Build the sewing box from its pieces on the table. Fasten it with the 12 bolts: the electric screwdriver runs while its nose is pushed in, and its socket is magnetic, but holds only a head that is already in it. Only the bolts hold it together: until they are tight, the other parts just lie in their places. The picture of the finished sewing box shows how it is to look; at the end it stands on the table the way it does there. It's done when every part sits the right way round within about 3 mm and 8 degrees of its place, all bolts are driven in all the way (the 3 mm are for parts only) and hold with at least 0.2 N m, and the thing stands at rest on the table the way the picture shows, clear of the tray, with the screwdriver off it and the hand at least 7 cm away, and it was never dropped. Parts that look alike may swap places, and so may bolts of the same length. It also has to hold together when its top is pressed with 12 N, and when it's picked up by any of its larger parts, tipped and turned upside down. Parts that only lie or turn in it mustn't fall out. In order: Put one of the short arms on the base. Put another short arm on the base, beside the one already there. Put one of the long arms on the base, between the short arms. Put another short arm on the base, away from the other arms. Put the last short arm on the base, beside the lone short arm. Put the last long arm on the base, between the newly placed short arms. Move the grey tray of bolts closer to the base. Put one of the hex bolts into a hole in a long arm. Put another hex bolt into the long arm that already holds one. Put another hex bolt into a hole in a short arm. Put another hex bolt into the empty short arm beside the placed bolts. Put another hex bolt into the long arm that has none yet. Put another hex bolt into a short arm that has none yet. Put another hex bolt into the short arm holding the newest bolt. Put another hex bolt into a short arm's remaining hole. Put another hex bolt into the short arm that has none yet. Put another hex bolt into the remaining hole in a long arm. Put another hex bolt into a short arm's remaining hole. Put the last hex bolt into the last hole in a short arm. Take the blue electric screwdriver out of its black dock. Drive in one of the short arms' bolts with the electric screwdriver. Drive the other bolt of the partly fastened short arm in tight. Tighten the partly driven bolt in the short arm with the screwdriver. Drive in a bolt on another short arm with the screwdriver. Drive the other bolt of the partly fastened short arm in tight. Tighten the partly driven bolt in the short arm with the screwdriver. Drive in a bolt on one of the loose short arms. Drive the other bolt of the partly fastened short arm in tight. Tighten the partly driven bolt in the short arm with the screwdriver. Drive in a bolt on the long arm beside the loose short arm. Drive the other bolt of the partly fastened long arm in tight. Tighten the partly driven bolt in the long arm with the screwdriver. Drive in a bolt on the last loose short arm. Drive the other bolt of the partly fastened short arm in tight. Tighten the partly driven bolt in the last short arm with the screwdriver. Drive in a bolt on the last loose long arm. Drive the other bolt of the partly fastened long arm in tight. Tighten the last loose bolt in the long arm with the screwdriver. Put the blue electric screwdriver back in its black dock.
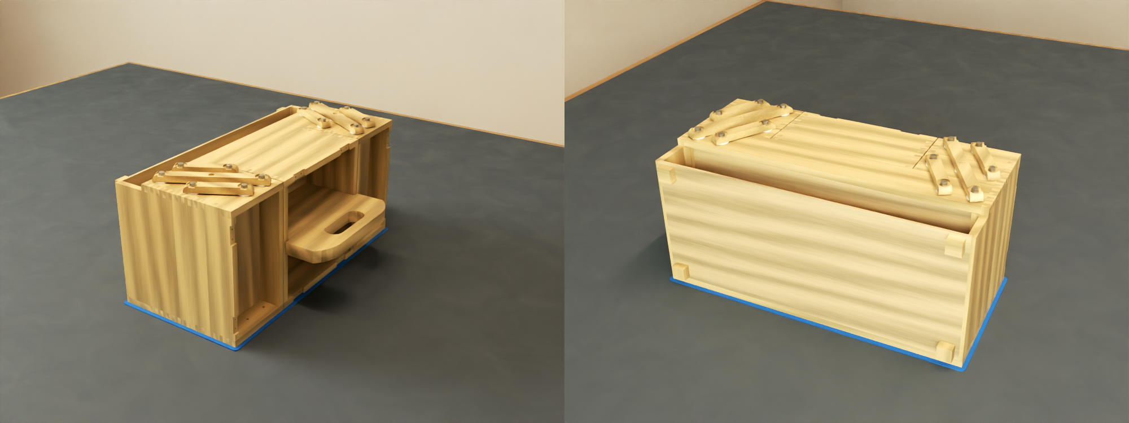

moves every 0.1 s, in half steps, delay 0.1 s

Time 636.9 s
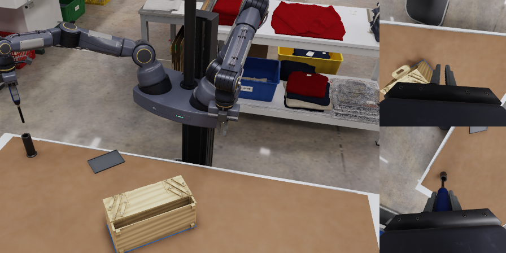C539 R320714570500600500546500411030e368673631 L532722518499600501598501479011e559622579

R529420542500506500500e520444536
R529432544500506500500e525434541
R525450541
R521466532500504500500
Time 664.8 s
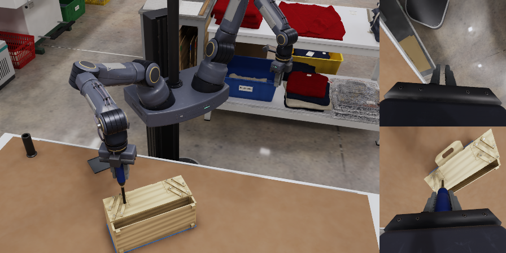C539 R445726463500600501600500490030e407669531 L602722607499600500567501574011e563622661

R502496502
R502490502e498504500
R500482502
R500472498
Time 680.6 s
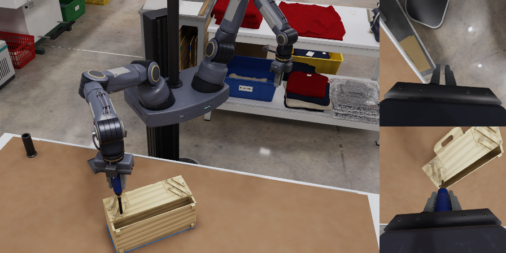C539 R444725451499600501600501490030e417674524 L602722607499600500567501574011e563622661

R500508502
R500508502
R500508502
hold
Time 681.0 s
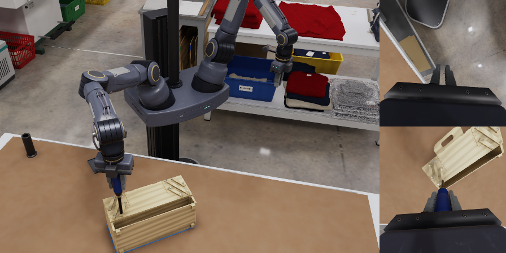C539 R444726451499600501600501490030e416674524 L602722607499600500567501574011e563622661

hold
R500508502
hold
hold
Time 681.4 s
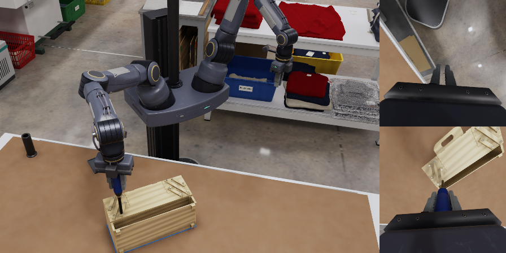C539 R444726451499600500600501490030e416674524 L602722607499600500567501574011e563622661

R497506504
hold
R498508502
R500508502
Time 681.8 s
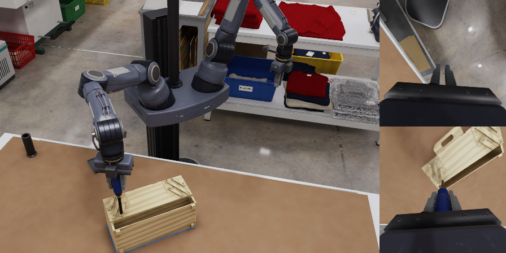C539 R444726451500600500600500490030e416674524 L602722607499600500567501574011e563622661

hold
hold
R500508502
hold
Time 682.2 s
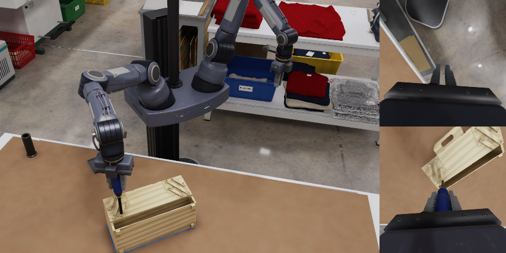C539 R444726451500600500600500490030e416674524 L602722607499600500567501574011e563622661

hold
hold
hold
hold
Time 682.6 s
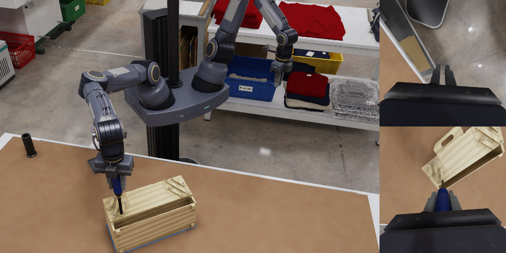C539 R444726451500600500600500490030e416674524 L602722607499600500567501574011e563622661

R499508504
hold
R500508502
hold
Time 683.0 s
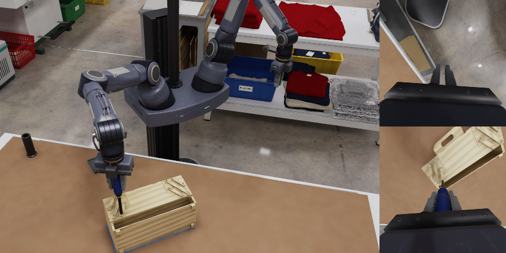C539 R444726451500600500600500490030e416674524 L602722607499600500567501574011e563622661

R500508502
hold
hold
hold
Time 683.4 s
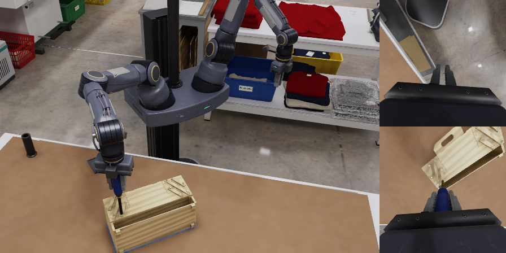C539 R444727451500600500600500490030e416674524 L602722607499600500567501574011e563622661

R500508502
hold
hold
R500508502
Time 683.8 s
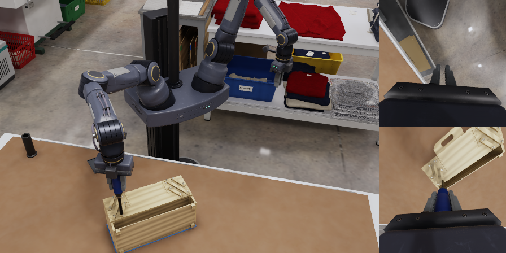C539 R444727451500600500600500490030e416675524 L602722607499600500567501574011e563622661

hold
hold
R500508502
hold
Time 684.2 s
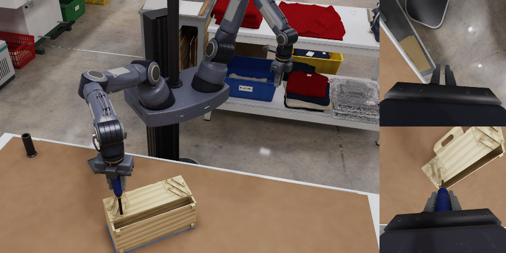C539 R444727451500600501600500490030e416675524 L602722607499600500567501574011e563622661

hold
R500510502
hold
R498508502
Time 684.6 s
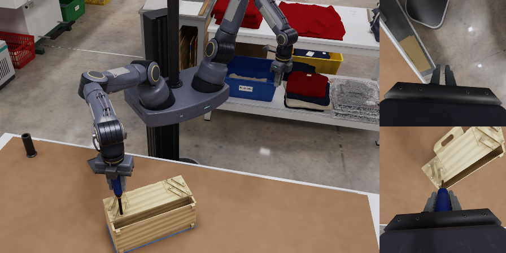C539 R444727451499600500600501491030e416675524 L602722607499600500567501574011e563622661

R498508502
hold
hold
hold
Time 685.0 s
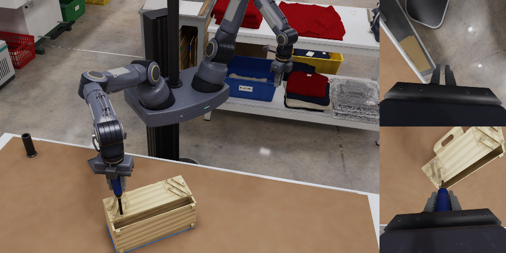C539 R444727451500600501600500490030e416675524 L602722607499600500567501574011e563622661

hold
hold
hold
hold
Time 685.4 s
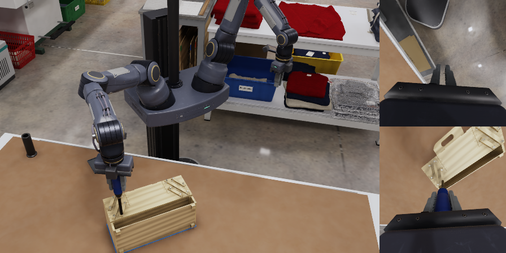C539 R444727451500600501600500490030e416675524 L602722607499600500567501574011e563622661

hold
hold
R498506502
R500500502
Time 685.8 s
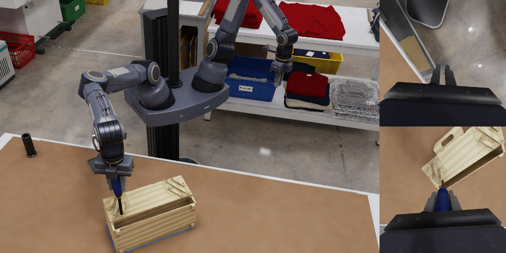C539 R444727451500600501600500490030e416675524 L602722607499600500567501574011e563622661

R500494502
R500488502
R498482502
R499472508
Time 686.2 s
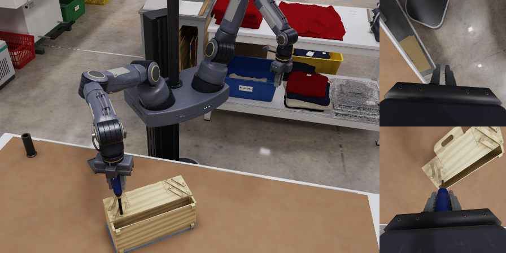C539 R444725451500600501600500490030e417674524 L602722607499600500567501574011e563622661

R499464514
R502474531
R505484550
R504494554e460484531
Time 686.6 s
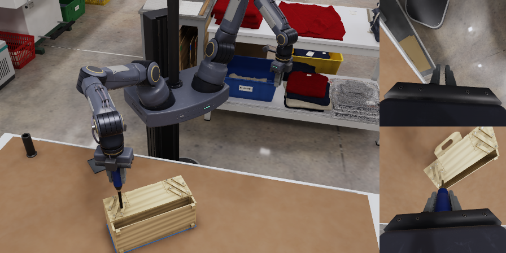C539 R444721457500600500600500490030e413669528 L602722607499600500567501574011e563622661

R504500547
R502508531
R501512514
R501510504
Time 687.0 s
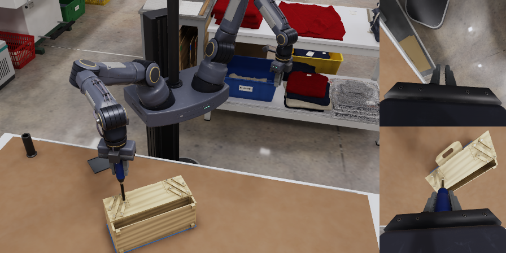C539 R445722463500600501600500490030e408668532 L602722607499600500567501574011e563622661

R499506504
R499502504
hold
hold
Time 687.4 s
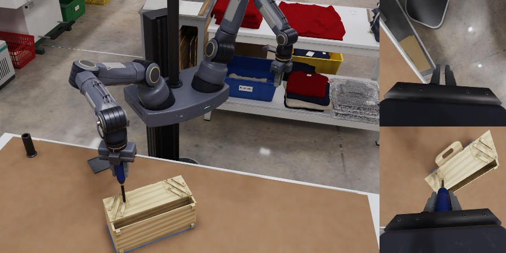C539 R445724463500600501600500490030e407668532 L602722607499600500567501574011e563622661

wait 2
R502498502
R502504502
R502508502
R499510504
R499510504
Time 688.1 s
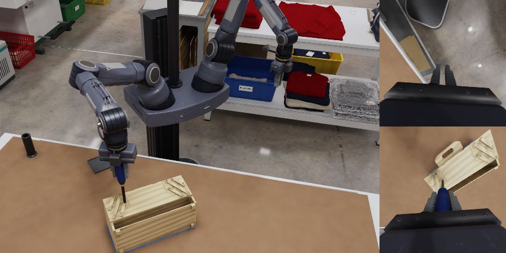C539 R445725463500600501600500490030e407669532 L602722607499600500567501574011e563622661

R499512504
R500512502
R498512502
hold
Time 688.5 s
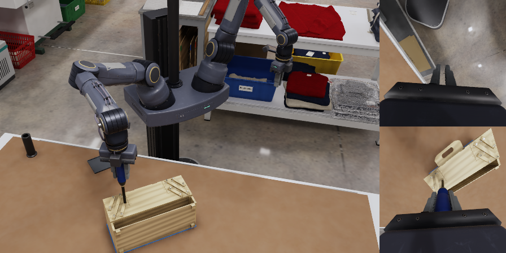C539 R445726463500600500600500490030e407669532 L602722607499600500567501574011e563622661

hold
hold
R497512504
hold
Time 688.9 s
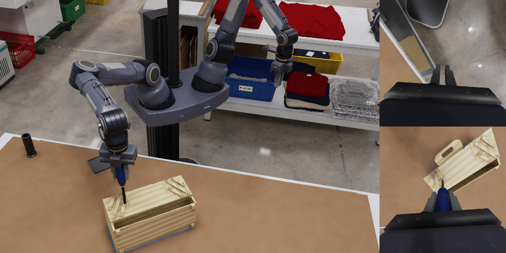C539 R445726463499600500600501490030e407669532 L602722607499600500567501574011e563622661

hold
hold
hold
R499514504
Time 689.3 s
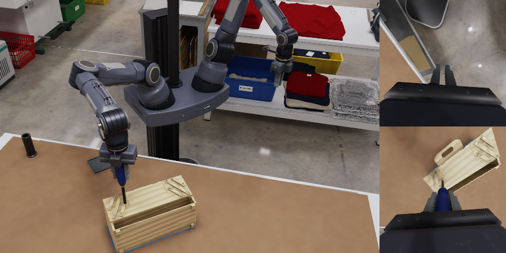C539 R445726463499600499600501490030e407669532 L602722607499600500567501574011e563622661

hold
hold
R497514506
hold
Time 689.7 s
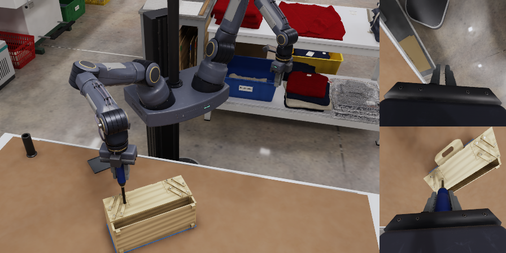C539 R445726463499600500600501490030e407669531 L602722607499600500567501574011e563622661

R502516502
R498516502
R498516502
hold
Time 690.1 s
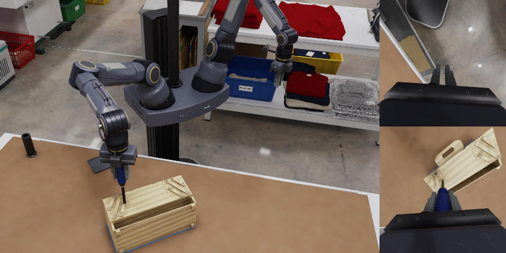C539 R445727463500600500600500490030e407669531 L602722607499600500567501574011e563622661

hold
hold
hold
hold
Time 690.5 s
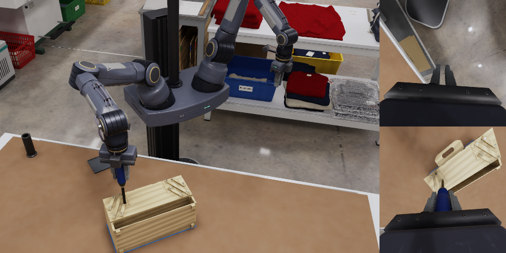C539 R445727463500600500600500490030e407669531 L602722607499600500567501574011e563622661

hold
hold
hold
hold
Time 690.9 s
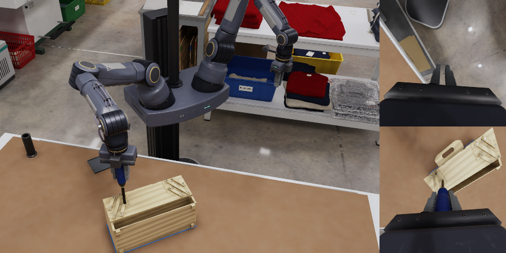C539 R445727463500600500600500492030e407669531 L602722607499600500567501574011e563622661

hold
hold
hold
hold
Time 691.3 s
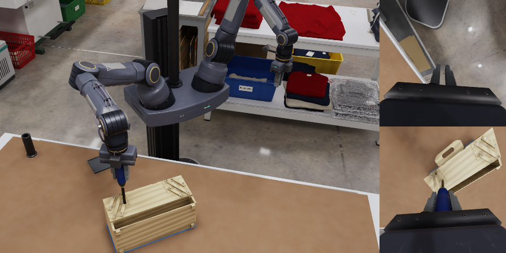C539 R445727463500600500600500490030e407669531 L602722607499600500567501574011e563622661

hold
hold
hold
hold
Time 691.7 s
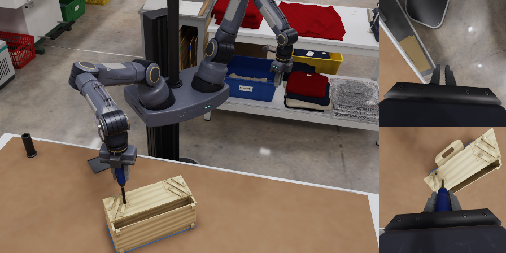C539 R445727463500600500600500490030e407669531 L602722607499600500567501574011e563622661

hold
hold
hold
hold
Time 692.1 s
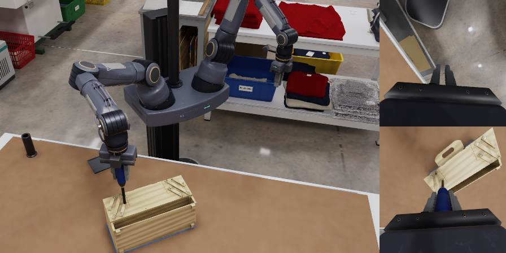C539 R445727463500600500600500490030e407669531 L602722607499600500567501574011e563622661

hold
hold
hold
hold
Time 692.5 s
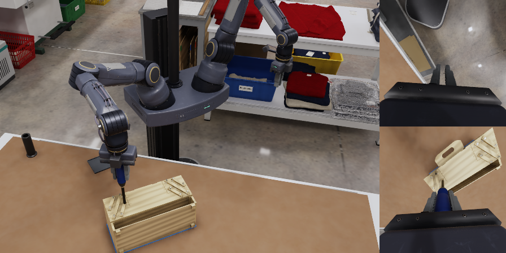C539 R445727463500600500600500490030e407669531 L602722607499600500567501574011e563622661

hold
hold
hold
hold
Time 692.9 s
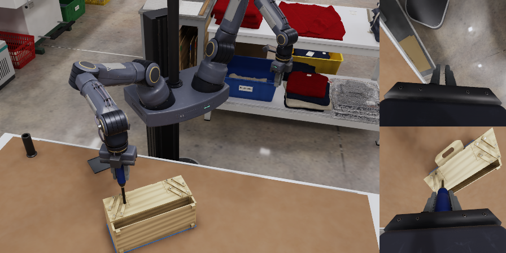C539 R445727463500600500600500490030e407669531 L602722607499600500567501574011e563622661

hold
hold
hold
hold
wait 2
